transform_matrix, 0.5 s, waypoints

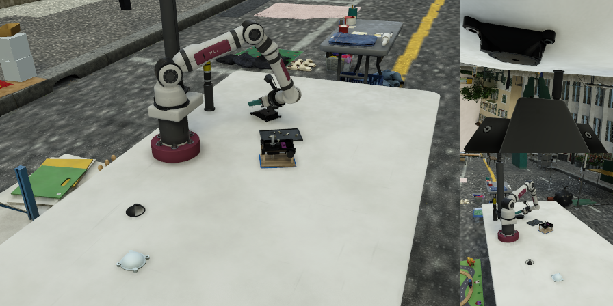R 134 388 812, -80 44 -41, -47 -88 -2, 8. Camera 815 -1242 1535, -39 79 -47, 91 42 -4
matrix: 0.372 -0.468 -0.802 0.134 -0.171 -0.883 0.436 0.388 -0.912 -0.025 -0.409 0.812; gripper: 0.008

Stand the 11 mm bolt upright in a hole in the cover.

matrix: 0.342 -0.490 -0.802 0.131 -0.167 -0.871 0.461 0.391 -0.925 -0.024 -0.380 0.804; gripper: 0.000
